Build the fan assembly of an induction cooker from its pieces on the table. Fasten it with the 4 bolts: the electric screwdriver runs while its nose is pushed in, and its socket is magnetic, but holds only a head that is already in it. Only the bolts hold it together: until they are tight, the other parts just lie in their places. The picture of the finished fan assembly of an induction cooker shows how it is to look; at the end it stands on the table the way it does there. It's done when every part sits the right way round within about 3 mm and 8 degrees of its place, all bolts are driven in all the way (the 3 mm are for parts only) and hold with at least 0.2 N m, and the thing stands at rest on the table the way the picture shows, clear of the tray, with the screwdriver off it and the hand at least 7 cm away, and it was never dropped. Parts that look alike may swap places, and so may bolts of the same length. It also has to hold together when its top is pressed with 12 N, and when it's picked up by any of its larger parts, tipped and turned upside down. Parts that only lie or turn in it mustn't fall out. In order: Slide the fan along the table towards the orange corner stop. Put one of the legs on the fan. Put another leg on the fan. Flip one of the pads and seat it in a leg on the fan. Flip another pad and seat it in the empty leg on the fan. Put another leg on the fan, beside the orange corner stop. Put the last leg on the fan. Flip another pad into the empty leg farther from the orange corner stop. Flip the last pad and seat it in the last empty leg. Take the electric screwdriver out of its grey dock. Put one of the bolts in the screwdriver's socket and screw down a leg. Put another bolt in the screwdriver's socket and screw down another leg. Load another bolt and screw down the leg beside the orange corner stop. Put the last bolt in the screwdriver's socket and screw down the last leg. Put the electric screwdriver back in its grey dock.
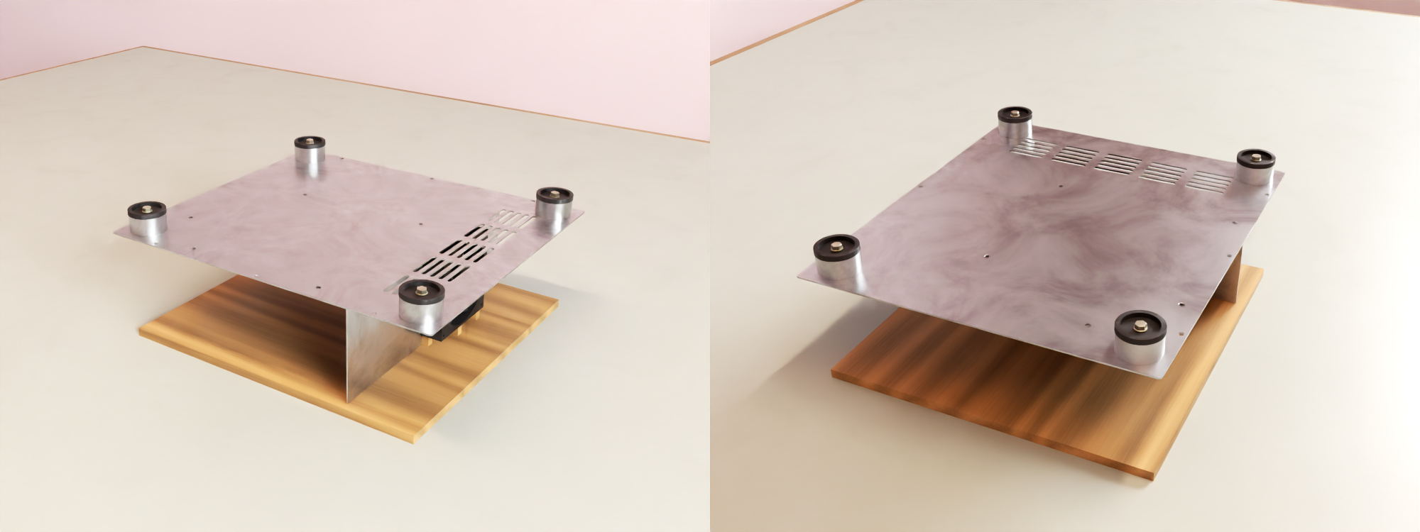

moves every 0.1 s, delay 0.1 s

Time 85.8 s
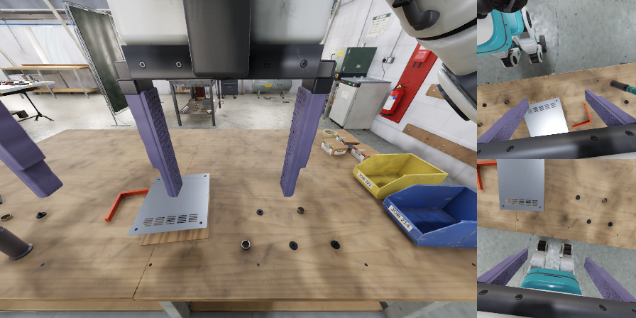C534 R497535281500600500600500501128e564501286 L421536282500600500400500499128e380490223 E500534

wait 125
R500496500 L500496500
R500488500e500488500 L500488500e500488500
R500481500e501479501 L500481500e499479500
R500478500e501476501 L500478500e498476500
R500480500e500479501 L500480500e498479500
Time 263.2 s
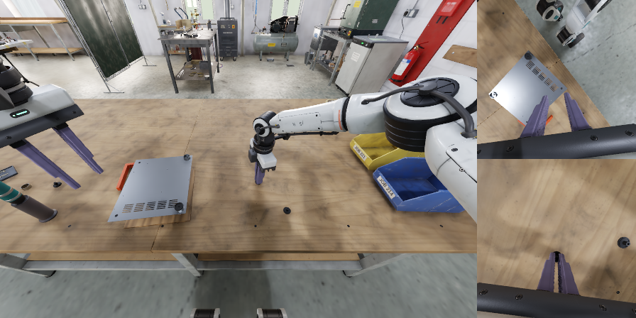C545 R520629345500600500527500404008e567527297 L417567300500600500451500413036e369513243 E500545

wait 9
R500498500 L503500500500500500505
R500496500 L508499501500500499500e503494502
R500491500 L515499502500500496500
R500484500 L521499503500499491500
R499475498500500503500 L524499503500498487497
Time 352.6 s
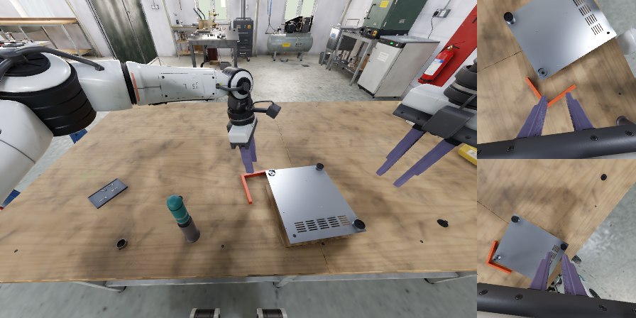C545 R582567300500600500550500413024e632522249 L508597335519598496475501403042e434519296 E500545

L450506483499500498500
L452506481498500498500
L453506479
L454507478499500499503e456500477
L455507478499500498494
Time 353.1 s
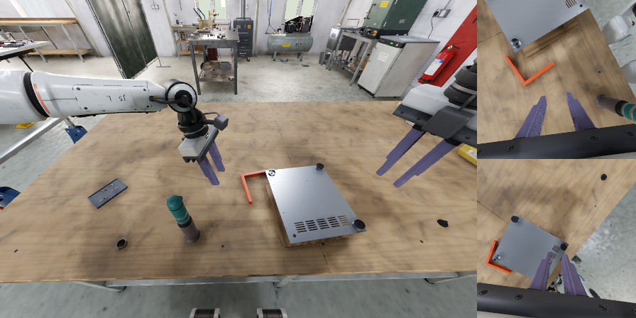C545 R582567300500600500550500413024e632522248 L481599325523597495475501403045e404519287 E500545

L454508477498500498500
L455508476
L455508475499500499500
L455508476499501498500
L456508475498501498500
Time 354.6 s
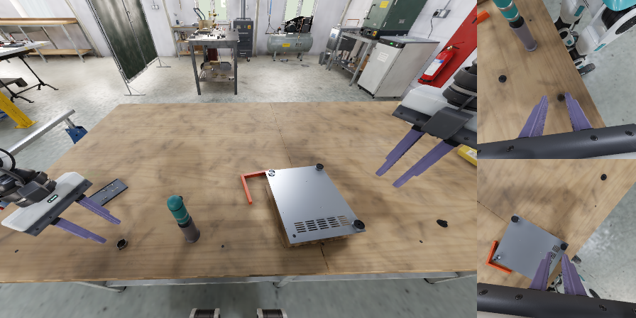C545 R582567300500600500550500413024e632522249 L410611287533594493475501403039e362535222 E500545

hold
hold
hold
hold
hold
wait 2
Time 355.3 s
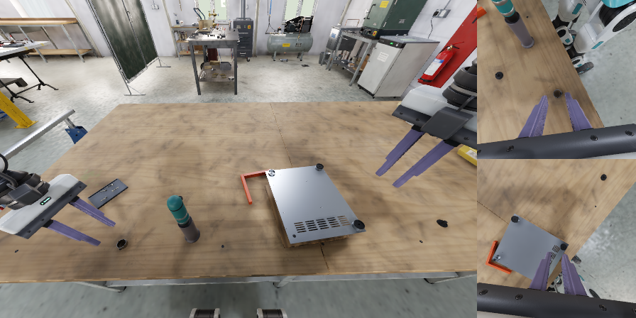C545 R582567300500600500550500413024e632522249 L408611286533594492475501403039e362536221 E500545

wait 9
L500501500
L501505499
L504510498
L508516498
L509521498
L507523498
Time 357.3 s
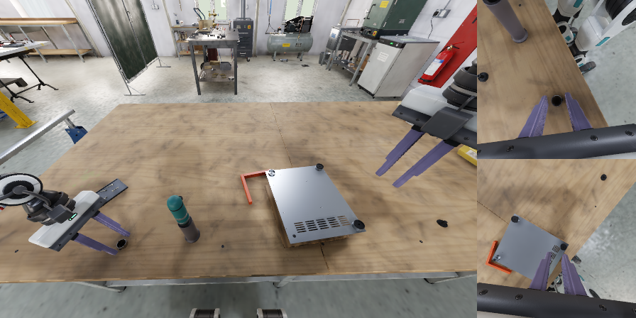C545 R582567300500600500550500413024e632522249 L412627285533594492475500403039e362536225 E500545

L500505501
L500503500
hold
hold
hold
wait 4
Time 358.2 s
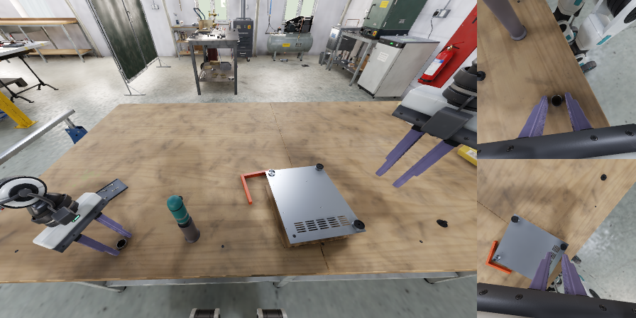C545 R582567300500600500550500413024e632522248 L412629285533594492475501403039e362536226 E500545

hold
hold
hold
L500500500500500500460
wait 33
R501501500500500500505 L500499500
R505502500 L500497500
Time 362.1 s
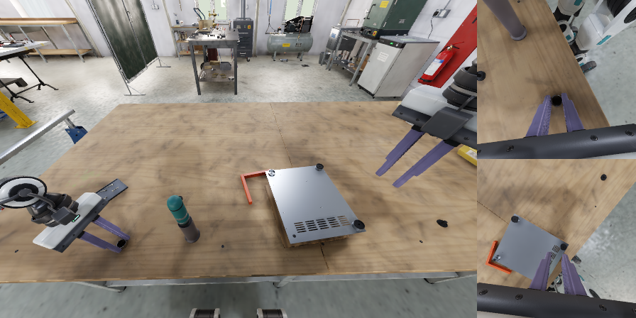C545 R582567300500600500550500413024e632522249 L412629285533594492475500403024e362536226 E500545

R510504500 L500493500
R518508500 L500486500
R525512501500500500497 L502477500
R530515501 L506464500
R532516500 L512454500
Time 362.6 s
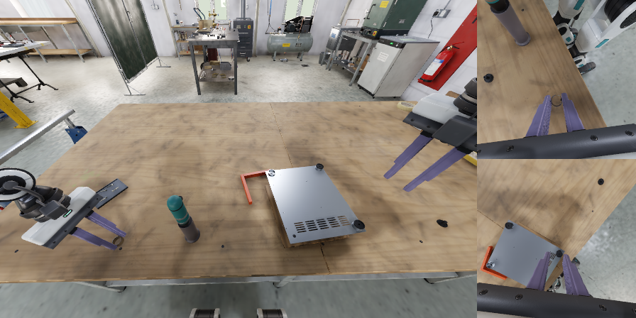C545 R592571301500600500550500413029e634525244 L413620285533594492476501403024e362536224 E500545

R532517500 L518453499
R532517501 L522455499
R533517501 L525455500
R534516500 L526456500
R534516500 L529458501
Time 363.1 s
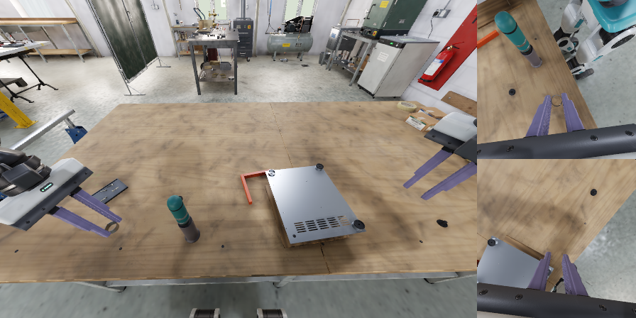C545 R610581301500600499550500414026e637530234 L424594285532594493476501403024e362534225 E500545

R534517500 L532461502
R534517501 L535463501e506481528
R534516502 L538466500
R534516502 L541471500e512476531
R534516502 L544478500
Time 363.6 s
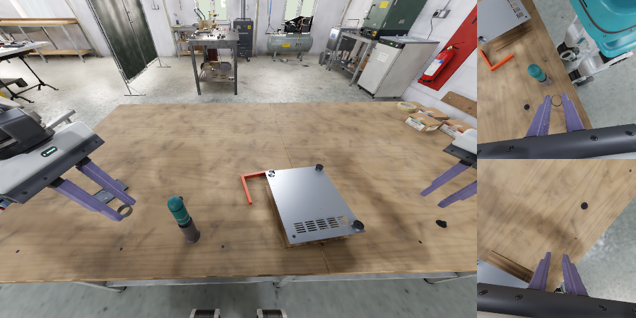C545 R629591301500600499550500413026e638533228 L443574285532594492475500403024e365526240 E500545

R533515502 L548485502
R532515502 L550494502
R533517503 L549506502e525483535
R534517503 L548515501500500498500
R534517502 L548521501
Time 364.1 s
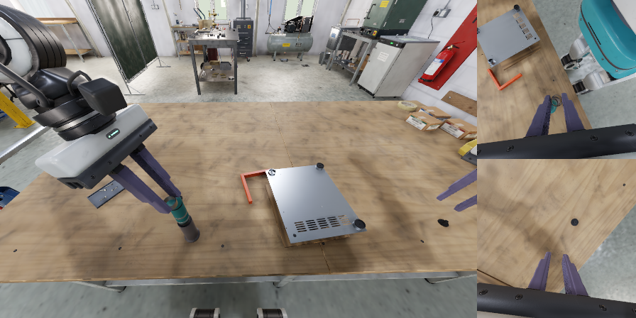C545 R647598303499600499550500413026e637533228 L469569286532594492475500403024e377512260 E500545

R533516501e499497507 L548525500e534493536
R533517500 L545527500
R532517501 L543528500
R529516500 L541531501
R524512500 L541531502
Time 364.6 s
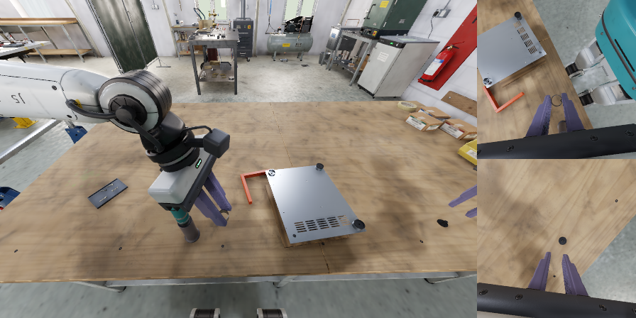C545 R666608303499600499550500414026e637534234 L494584286532594491475500403024e396509280 E500545

R516508500 L542530502e543507524
R509504500 L543528502
L544526503
L544522502
R500500500 L541516501
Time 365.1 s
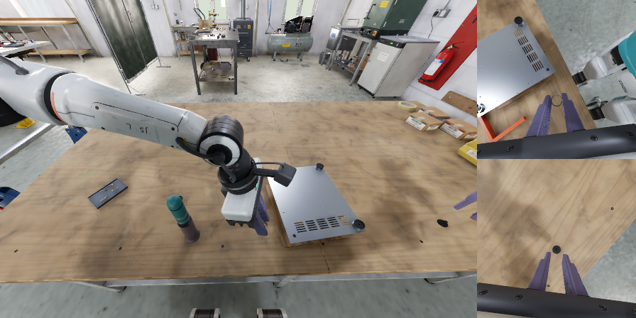C545 R672612303500600500550500413026e636534238 L518599286532594491475500403024e421514293 E500545

L535509500
L525504500e524501502
L514501501
L505500501
hold
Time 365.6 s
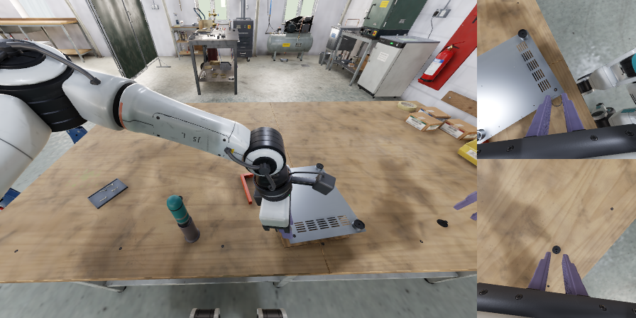C545 R672612303500600500550500413026e636535238 L532603286533594492475500403024e438517296 E500545

hold
L500500500
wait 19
L501501500
L504502499
L508504498
L511505497
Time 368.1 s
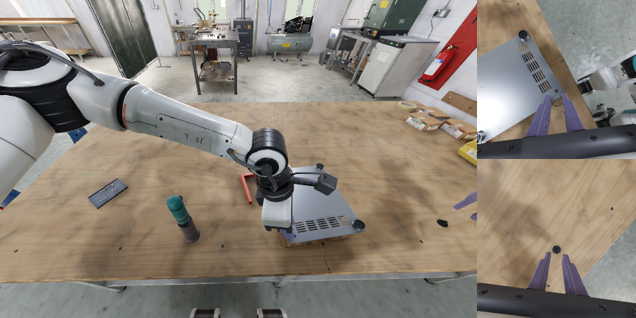C545 R672612303500600500550500413026e636535238 L534603286533594492475500403024e439517296 E500545

L512506496
L510506496
L506506498
L503505500
L501504501
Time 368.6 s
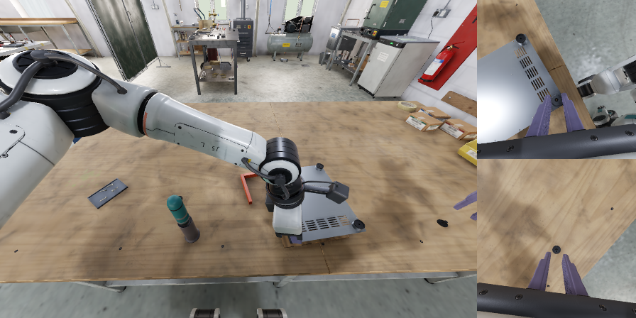C545 R672612303500600500550500413026e636535238 L538607285533594492475500403024e445519296 E500545

L500504500
L500503500
L500502500
hold
hold
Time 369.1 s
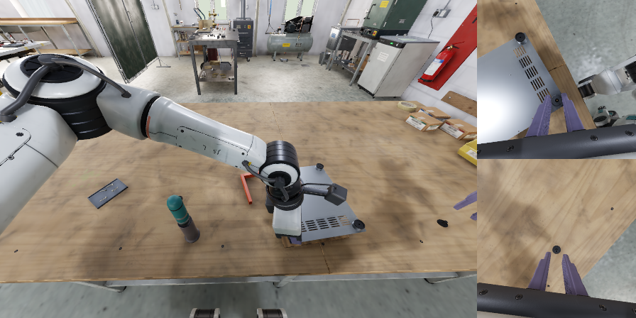C545 R672612303500600500550500413026e636535238 L539608285533594492475500403024e445520296 E500545

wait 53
L500500500500500500515
L500500500500500500514
hold
hold
hold
R499503500 L500497500
R499506500 L500494500
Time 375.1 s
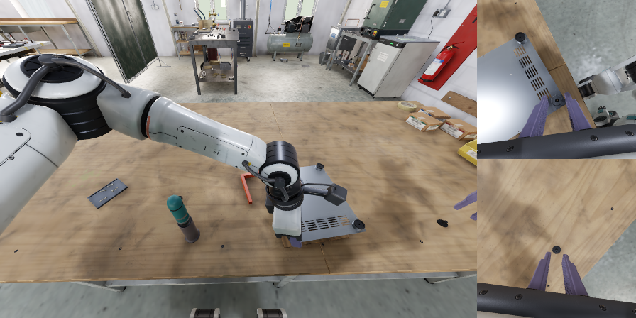C545 R672612303500600500550500413026e636535238 L539608285533594492475500403038e445520296 E500545

R499511500 L500488500
R499515500 L499481500
R500516499 L495471502500500495500
R500516500 L490464503500500490500
R499515500 L486465504500500487500
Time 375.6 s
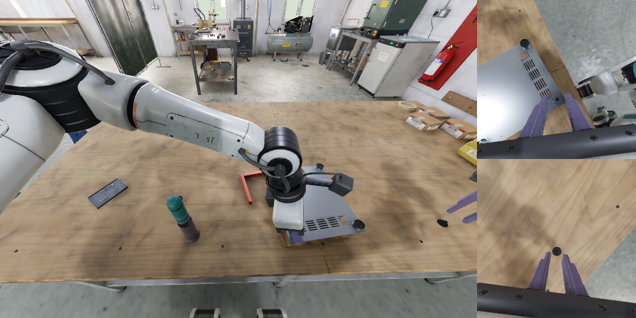C545 R671618303500600499550500413026e635536239 L538599285536593492475502403038e441517296 E500545

R499514499 L485471505500500484500
R500512499 L483475507500500483500
R499509500 L481477508500500483500
R499507500 L480476508500500482500
R499506499 L480476508500500483500
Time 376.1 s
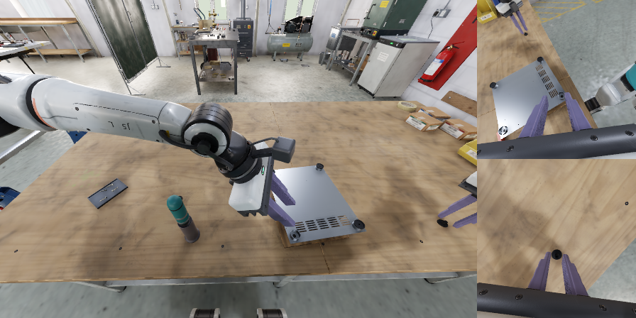C545 R671625303500600499550500413026e635537240 L529583289562578493477510403038e412520291 E500545

R500505499 L479477510500500483500
R501505500 L479478510499500483500
L477478509499500483500
R500502500 L476479509500500483500
L476479509501500482500
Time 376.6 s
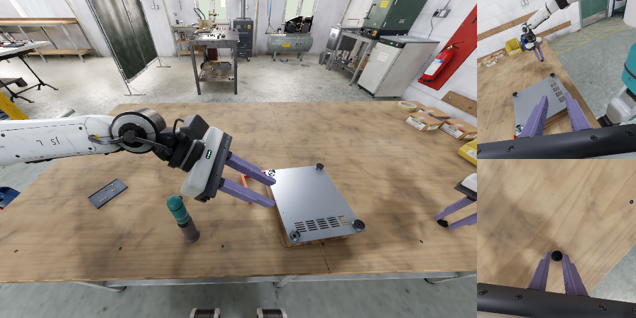C545 R671628303500600500550500414026e635538241 L516570294584553494482516403038e387535277 E500545

L477478510501500482500
L476478511500500483500
L476478510500500483500
L477478509501500482500
L477478509501499482500
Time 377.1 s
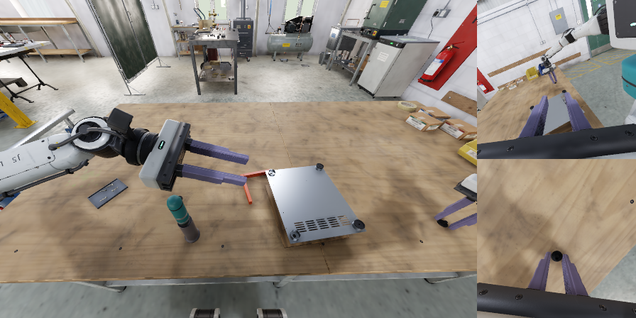C545 R671628302500600500550500413026e635538240 L502557299597523495490522403038e375549260 E500545

L476477510500499482500
L476477511500500482500e497512487
L479476513500500484500
L485475514500500487500
L500484509500500492500
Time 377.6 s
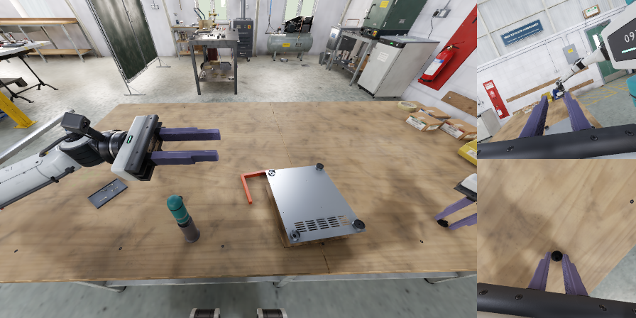C545 R671628302500600500550500413026e635538240 L489544305600491497499525403038e372557251 E500545

L513494504
L513498501500500499500
L508500500
L504500500
hold
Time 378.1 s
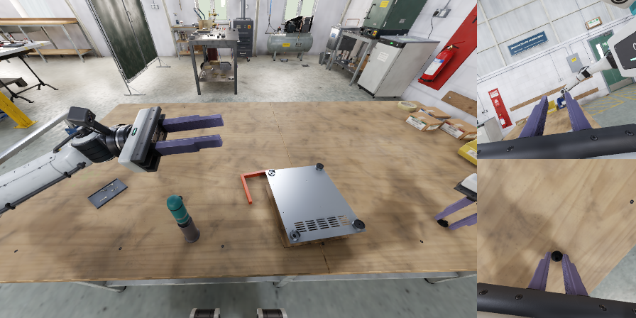C545 R671628302500600500550500413026e635538240 L492540308599483496501525403038e375560255 E500545

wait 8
R500500500500500500474
hold
hold
hold
hold
hold
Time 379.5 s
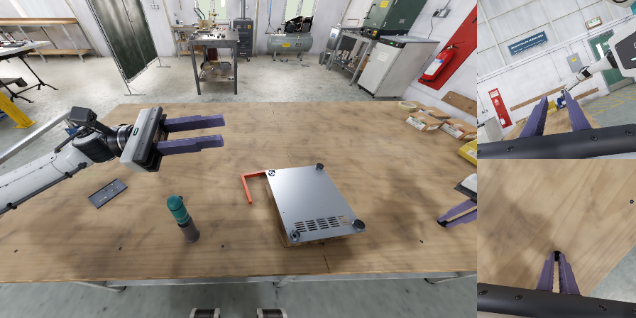C545 R671628303500600500550500413008e635538240 L492540308599483497501525403038e375560255 E500545

hold
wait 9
R500499500
R500496500
R500491501
R500485501
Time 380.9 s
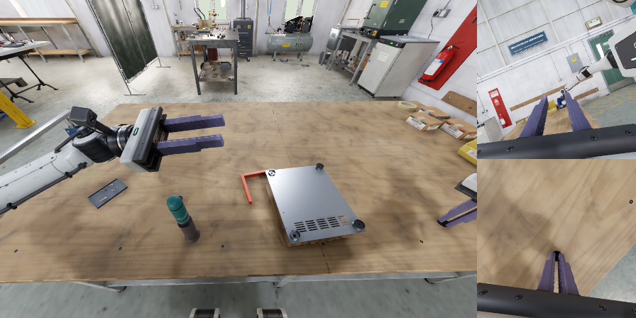C545 R671628302500600500550500413008e635538240 L492540308599483497501525403038e375560255 E500545

R498475501
R494463501500500502500
R486456501500500506500
R476455500500500509500
R468458500499500512500
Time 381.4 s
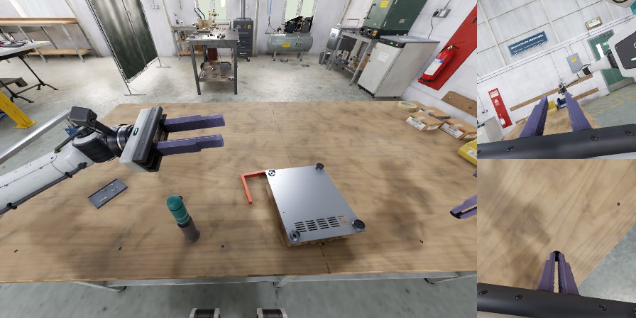C545 R668611303496600500550502413008e636535236 L492540308599483497501525403038e375560255 E500545

R461461501499500514500
R457464501500500515500
R455466500500500515500
R454468501499499516500 L500500500
R452471502499499516500
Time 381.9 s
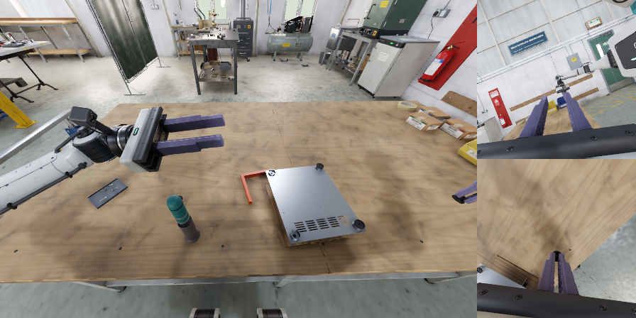C545 R647590303472596500548514413008e637533234 L492540308599483497501525403038e375560255 E500545

R450473502500500516500
R449474502500500515500
R448475503500500515500
R447476504500500516500
R447476504500500516500e500497499
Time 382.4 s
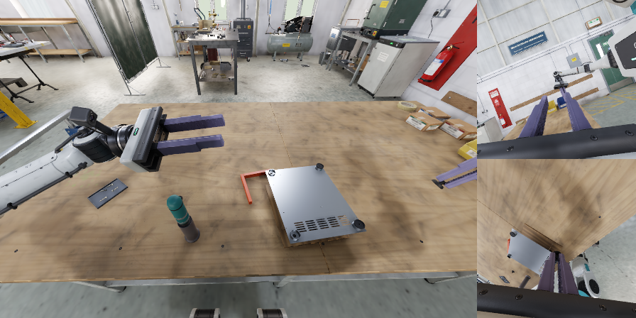C545 R620574304447585500543526414008e637532233 L492540308599483497501525403038e375560255 E500545

R448476504500500516500
R448477504500500516500
R448479503500500516500
R448479503500500516500
R448479503500501516500
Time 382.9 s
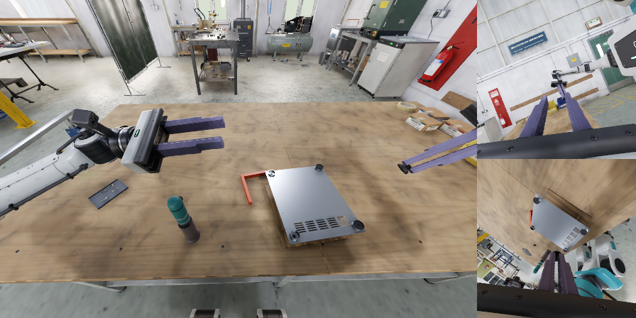C545 R591562306426567499534537414008e637533232 L492541308599483497501525403038e376561255 E500545

R448481502500501515500
R447484501500500515500
R447485502500500516500
R447485503499501516500e499499507
R447486503499501515500 Le499502501
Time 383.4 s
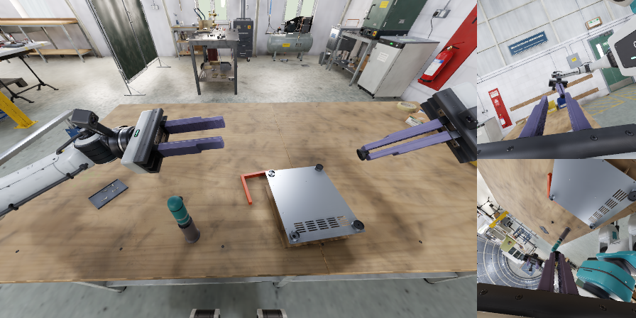C545 R562552306410544499523545414008e637534234 L492541308599483497501525403038e376560255 E500545

R447487503500501515500e498500512
R448487503500501516500 Le500502500
R448487502501501515500e495497518
R448491502500501514500 Le500503501
R449492502500501513500e492501526
